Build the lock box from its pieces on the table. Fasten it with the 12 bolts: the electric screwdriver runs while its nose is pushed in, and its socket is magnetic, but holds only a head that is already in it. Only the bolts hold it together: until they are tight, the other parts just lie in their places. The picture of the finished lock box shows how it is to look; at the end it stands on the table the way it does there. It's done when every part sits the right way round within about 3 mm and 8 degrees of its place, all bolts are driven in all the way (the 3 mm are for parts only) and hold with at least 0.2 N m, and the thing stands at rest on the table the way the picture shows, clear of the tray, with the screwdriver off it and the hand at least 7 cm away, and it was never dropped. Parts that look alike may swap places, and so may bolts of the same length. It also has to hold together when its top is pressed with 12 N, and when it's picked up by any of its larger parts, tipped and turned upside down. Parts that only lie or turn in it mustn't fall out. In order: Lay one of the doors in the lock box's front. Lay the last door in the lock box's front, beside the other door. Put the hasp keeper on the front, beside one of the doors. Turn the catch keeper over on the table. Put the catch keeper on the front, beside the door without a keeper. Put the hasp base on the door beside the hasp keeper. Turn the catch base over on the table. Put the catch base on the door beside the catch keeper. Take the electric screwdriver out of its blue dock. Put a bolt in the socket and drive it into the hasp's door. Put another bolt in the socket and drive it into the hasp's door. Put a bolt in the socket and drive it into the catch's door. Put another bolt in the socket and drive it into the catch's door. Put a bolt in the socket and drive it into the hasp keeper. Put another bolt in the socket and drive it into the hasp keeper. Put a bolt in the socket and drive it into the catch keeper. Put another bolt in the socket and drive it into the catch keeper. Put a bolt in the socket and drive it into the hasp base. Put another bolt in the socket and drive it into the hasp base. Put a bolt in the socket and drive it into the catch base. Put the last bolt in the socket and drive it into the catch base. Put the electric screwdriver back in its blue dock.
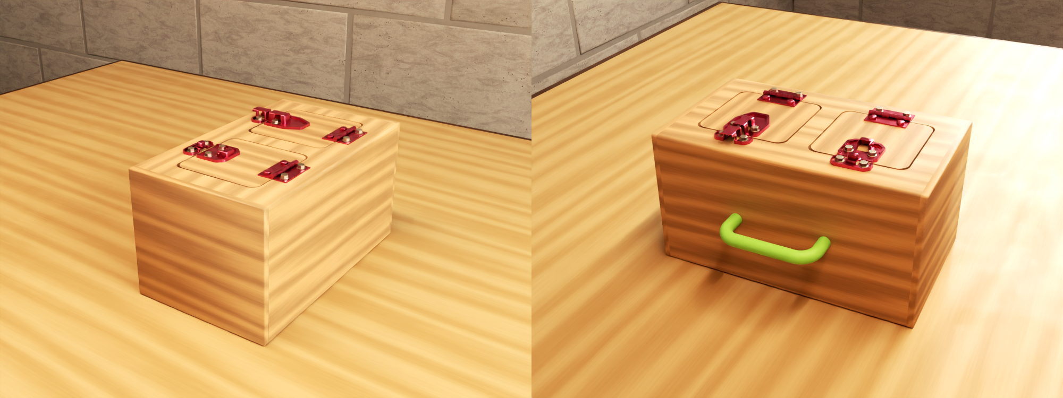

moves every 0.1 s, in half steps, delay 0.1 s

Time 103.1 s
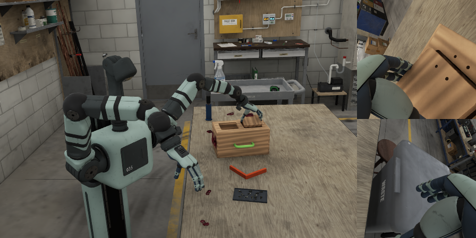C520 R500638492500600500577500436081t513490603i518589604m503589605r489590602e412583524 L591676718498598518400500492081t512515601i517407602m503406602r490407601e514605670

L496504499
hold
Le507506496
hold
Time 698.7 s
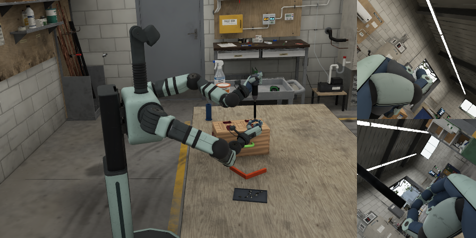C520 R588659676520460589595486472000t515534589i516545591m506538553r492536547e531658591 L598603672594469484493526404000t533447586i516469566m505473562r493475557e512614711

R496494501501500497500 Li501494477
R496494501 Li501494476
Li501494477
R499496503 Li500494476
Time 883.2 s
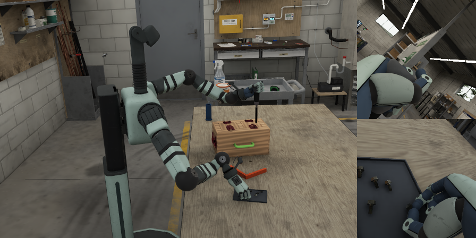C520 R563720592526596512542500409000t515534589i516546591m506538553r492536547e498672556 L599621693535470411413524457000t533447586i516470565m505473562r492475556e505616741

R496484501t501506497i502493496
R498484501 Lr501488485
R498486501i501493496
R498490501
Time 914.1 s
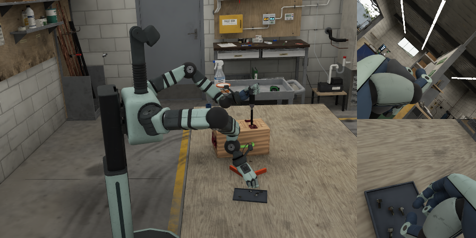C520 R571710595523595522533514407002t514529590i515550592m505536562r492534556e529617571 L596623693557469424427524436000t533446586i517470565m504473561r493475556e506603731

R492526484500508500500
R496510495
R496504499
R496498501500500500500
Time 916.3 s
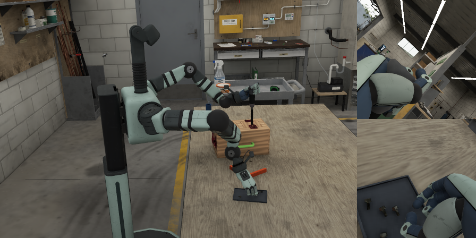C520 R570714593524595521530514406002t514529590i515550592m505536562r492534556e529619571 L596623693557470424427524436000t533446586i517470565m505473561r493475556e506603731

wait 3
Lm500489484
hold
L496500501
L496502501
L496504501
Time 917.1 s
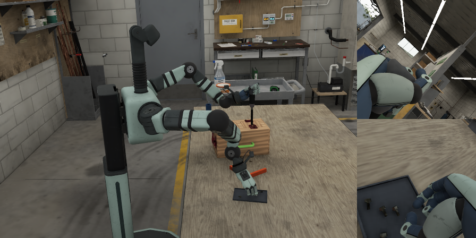C520 R570714593524595521530514406002t514529590i515550592m505536562r492534556e529619571 L596623693557470424427524436000t533446586i517470565m504473561r493475556e506603731

L497506503
L497506503
L497504503r501488487
hold
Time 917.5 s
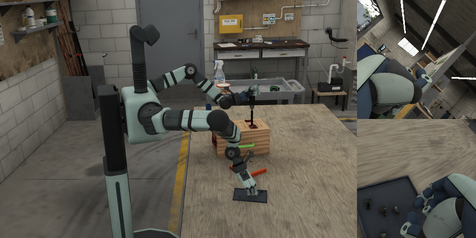C520 R570714593524595521530514406002t514529590i515550592m505536562r492534556e529619571 L596625694557470424427524436000t533446586i517470565m504473561r493475556e506604731

R498498501
hold
hold
hold
hold
Lr501488486
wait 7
Lm501489484
hold
hold
hold
Lr500489485
hold
hold
hold
hold
Lm500489484
L494498502
L494500502r501488486
L496502501i500493478
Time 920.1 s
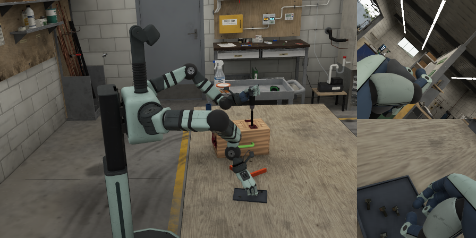C520 R570714593524595521530514406002t514529590i515550592m505536562r492534556e529619571 L596625694557470424427524436000t533446586i517470565m505473561r492475556e507605731

L496502501
L496502501
L496502501
hold
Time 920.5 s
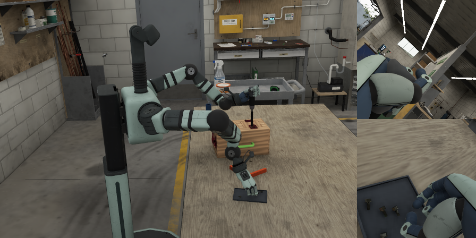C520 R570714593524595521530514406002t514529590i515550592m505536562r492534556e529619571 L596626694557469424427524436000t533446586i516470565m504473561r492475556e507605731

L498504501
hold
hold
L496502501
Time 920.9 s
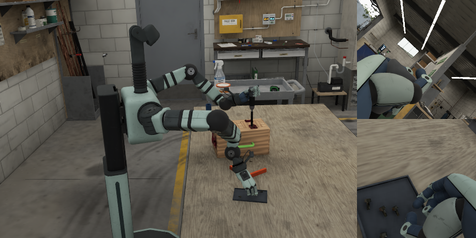C520 R570714593524595522530514406002t514529590i515550592m505536562r492534556e529619571 L596626694557470424427524436000t533446586i516470565m504473561r492475556e507606731

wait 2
Li501493478
L496500501
hold
L497498503
L497496503
L496494501
L496492501
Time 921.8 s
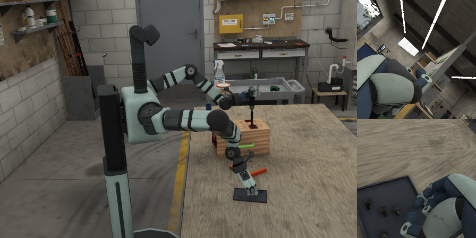C520 R571714593524595521530514406002t514529590i515550592m505536562r492534556e529619571 L596626694557470424427524436000t533446586i517470565m504473561r492475556e507605731

Lm501489484
hold
Lr502488486
hold
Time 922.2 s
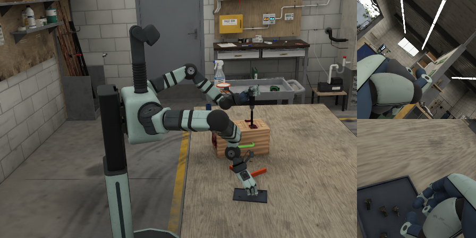C520 R571714593524595521530514406002t514529590i515550592m505536562r492534556e529619571 L596625694557470424427524436000t533446586i517470565m505473561r493475556e506605731

hold
hold
hold
hold
hold
Lr501488485
Lm500489484
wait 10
Lr500488485
hold
hold
hold
hold
L496500501
L496502499
L496502499r501488486
L496502499
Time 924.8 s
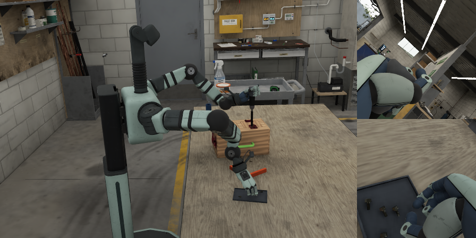C520 R570714593524595521530514406002t514529590i515550592m505536562r492534556e529619571 L596626694557470424427524436000t533446586i517470565m505473561r492475556e507605731

L496502501
hold
L496498501i500493478
hold
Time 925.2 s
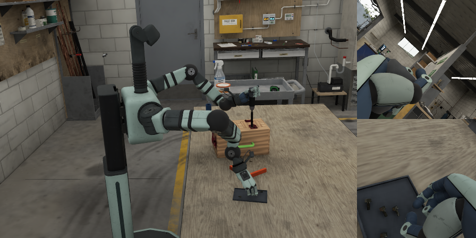C520 R570714593524595521530514406002t514529590i515550592m505536562r492534556e529619571 L596627694557470424427524436000t533446586i516470565m505473561r492475556e507606731

hold
hold
hold
hold
hold
hold
hold
hold
hold
Li501493478
hold
Lm501489484
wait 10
L496498501
Lm500489484
L496500501
L496502501r502488486
L496504501
L497504499
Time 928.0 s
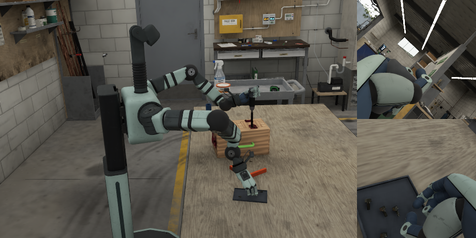C520 R570714593524595521530514406002t514529590i515550592m505536562r492534556e529619571 L596628694557470424427524436000t533446586i517470565m505473561r493475556e507607731

L497506499
L498510501
L500512500
L500512500
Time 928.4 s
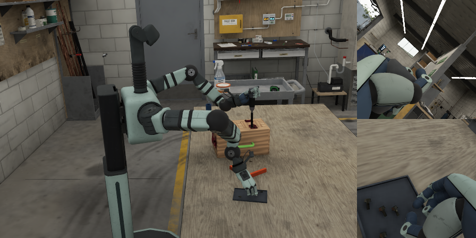C520 R570714593524595522530514406002t514529590i515550592m505536562r492534556e529619571 L596628693557470423427524436000t533446586i517470565m505473561r493475556e508607731

hold
Lr501488486
L499510503
hold
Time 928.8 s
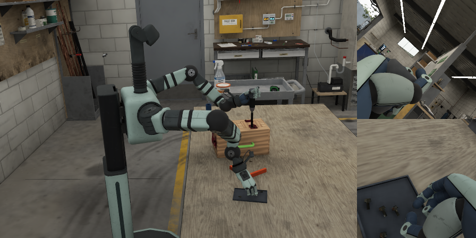C520 R570714593524595522530514406002t514529590i515550592m505536562r492534556e529619571 L596628693557471423427524436000t533446586i517470565m505473561r493475556e508607730

hold
hold
L496510501
Lr500488485
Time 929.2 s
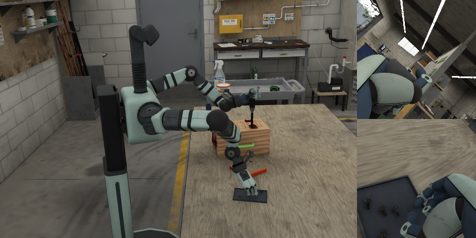C520 R570714593524595522530514406002t514529590i515550592m505536562r492534556e529619571 L597629693557471423427524436000t533446586i517470565m505473561r493475556e508607731

L499510503
L499510503
hold
hold
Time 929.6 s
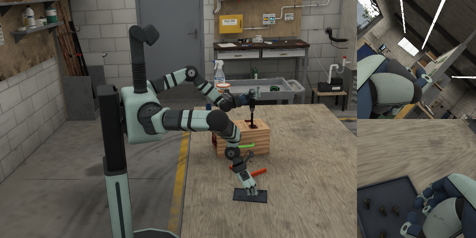C520 R570714593524595522530514406002t514529590i515550592m505536562r492534556e529619571 L596629693557471423427524436000t533446586i517470565m505473561r492475556e508608730

Li500493478
L497510503
hold
hold
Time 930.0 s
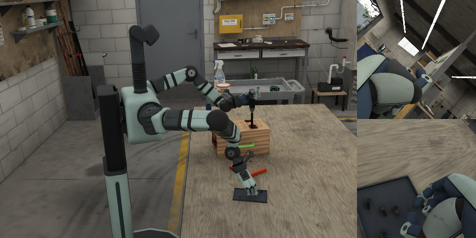C520 R570714593524595522530514406002t514529590i515550592m505536562r492534556e529619571 L596629693557470423427524436000t533446586i516470565m505473561r492475556e508608730

L498510501
hold
hold
L497510503
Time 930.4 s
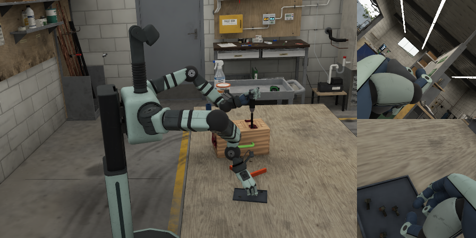C520 R570714593524595522530514406002t514529590i515550592m505536562r492534556e529619571 L596629693557471423427524436000t533446586i516470565m505473561r492475556e508608730

hold
L499510503
hold
hold
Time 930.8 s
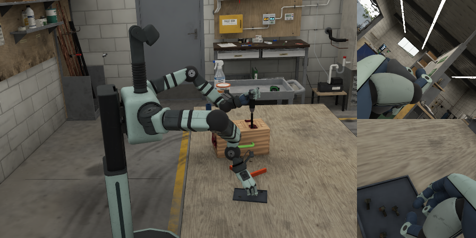C520 R570714593524595522530514406002t514529590i515550592m505536562r492534556e529619571 L596630693557470423427524436000t533446586i516470565m505473561r492475556e508608730

hold
hold
hold
Li501493478
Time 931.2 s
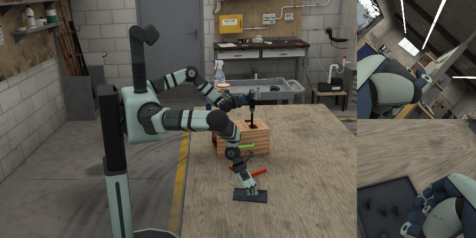C520 R570714593524595522530514406002t514529590i515550592m505536562r492534556e529619571 L597630693557471424427524436000t533446586i516470565m505473561r492475556e508608730

hold
hold
hold
hold
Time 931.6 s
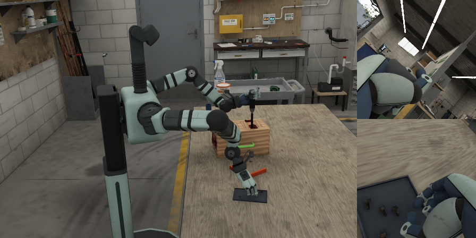C520 R570714593524595522530514406002t514529590i515550592m505536562r492534556e529619571 L597630693557471423427524436000t533446586i517470565m505473561r492475556e508608730

hold
Lm501489483
hold
hold
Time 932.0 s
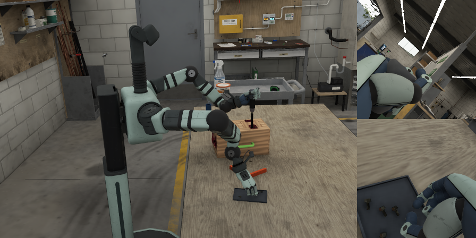C520 R570714593524595522530514406002t514529590i515550592m505536562r492534556e529619571 L597630693557471423427524436000t533446586i517470565m505473561r492475556e508608730

Lr501488486
hold
hold
hold
hold
hold
hold
hold
hold
hold
Lm500489483
hold
hold
hold
hold
hold
hold
hold
hold
hold
Li500493478
hold
hold
hold
hold
hold
hold
hold
hold
hold
hold
Lr501488485
hold
hold
hold
hold
hold
Li501493478
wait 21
Li500493478
hold
hold
hold
hold
hold
hold
R499500504498506501500e510496522 L497508503
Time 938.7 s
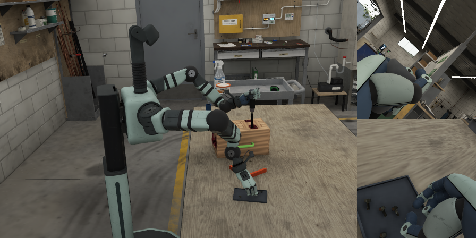C520 R570714593524595522530514406002t514529590i515550592m505536562r492534556e529619571 L597630693557471423427524436000t533446586i516470565m505473561r493475556e508608730

R502500506496514499500 L497506503
R505502509491524497500e529494568 L497502505
R506508511487534498500e534496596 L497496505
R506512511485540499500e532502607 L497494505
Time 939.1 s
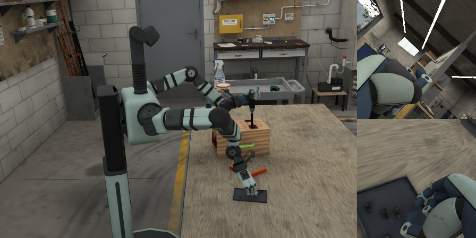C520 R571715594527595514517509402002t514529590i515550592m505536562r492534556e535618584 L596629693557471423427524436000t533446586i516470565m505473561r493475556e507608731

R505514509485538499500e523512600 L497490503
R503514508489528499500e515514577 L494482502
R499516504494516500500 L494472502
R497512503497508499500e504512530 L492468501r500488486
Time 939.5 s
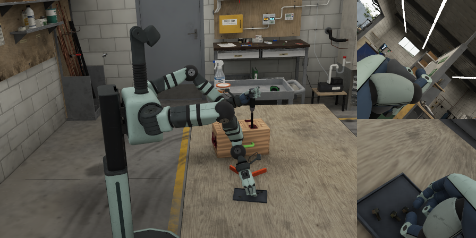C520 R573718595529596499495501400002t514529590i515550592m505536562r492534556e538619598 L597628694557470424427523436000t533446586i516470565m505473561r493475556e507607731

R496510501 L493474498
R500506500e500500519 L496476499i501493478
R499504498 L498482501
L496488501
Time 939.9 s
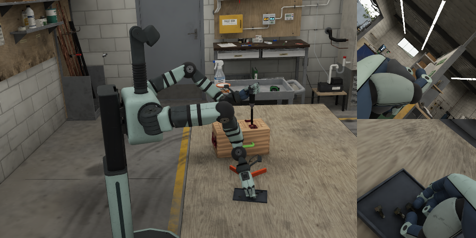C520 R573720595529596497491500400002t514529590i515550591m505536562r492534556e538620603 L596622694557469424427524436000t533446586i516470565m504473561r492475556e505603732

Rt500499501 L498494501
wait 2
Lr501488486
hold
Rt500498502
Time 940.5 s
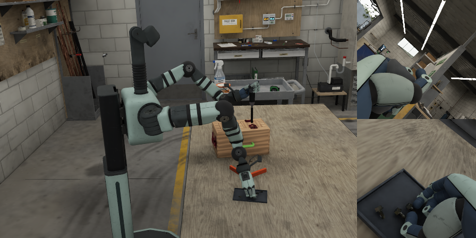C520 R573720595529596497491500400001t514529590i515550591m505536562r492534556e538620603 L596621694557469424427524436000t533446586i517470565m504473561r492475556e505602732

hold
Rt500500501i500499500
Rt501503499i501496499m500501499r500500499
Rt501506497i501494497m501500497r500500497
R497502499t501507497i501493497
Rm500500497
Rt500503499i500497499m500500497r500500498
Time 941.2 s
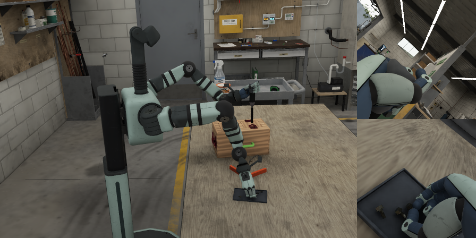C520 R573720595529596497491500400000t515533588i516546590m506536559r492534553e538620603 L596621694557469424427524436000t533446586i517470565m504473561r492475556e505602732

Rt500504499r500500498
Ri501496498m500500497r500500498
Rt500505498i501495498r500500498
Rm500500497r500500498
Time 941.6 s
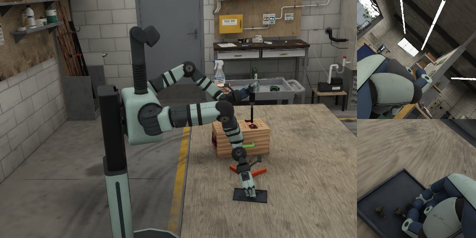C520 R573720595529596497491500400000t515533589i516546590m505536556r492534550e538620603 L596621694557469424427524436000t533446586i517470565m504473561r492475556e505602732

Rr500500498 Lm501489483
Rm500501498r500501498
hold
Rm500501499
Rr500501499
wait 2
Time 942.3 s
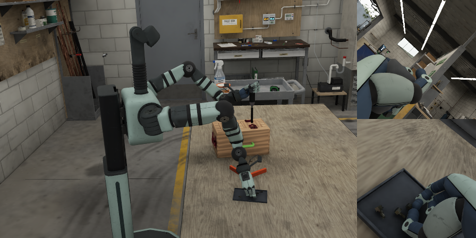C520 R573720595529596497491500400000t515533589i516545590m505538553r492536547e538620603 L596621694557469424427524436000t533446586i517470565m505473561r492475556e505602732

R498498501 Lr502488486
R498494501
R498490501i501495497
R497486499t501506498i501494497
R497482499
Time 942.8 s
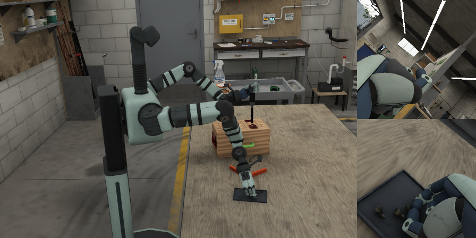C520 R573720595529596497491500400000t515534589i516545591m505538553r492536547e538619603 L596621694557469424427524436000t533446586i517470565m505473561r493475556e505602732

R498484501 Lm500489483
R498488501t501506497
Ri501493496 Lr501488485
R498496501
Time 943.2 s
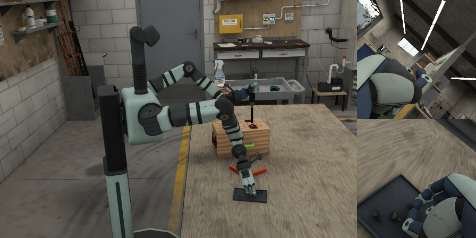C520 R573717595529596497491500400000t515534590i516545591m505538553r492536547e538617602 L596621694557469424427524436000t533446586i517470565m505473561r493475556e505602732

hold
hold
hold
Li500493478
hold
hold
hold
hold
hold
hold
Lr500488485
hold
hold
hold
hold
hold
Li501493478
hold
hold
Lr501488486
hold
hold
hold
hold
hold
hold
hold
hold
Lm501489483
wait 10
Lr502488486
hold
hold
Lt495490494
hold
hold
Lr501488485
hold
hold
Lt496490494
hold
Lm500489484
hold
hold
hold
hold
hold
hold
hold
hold
Li500493478
Lr500488485
hold
hold
hold
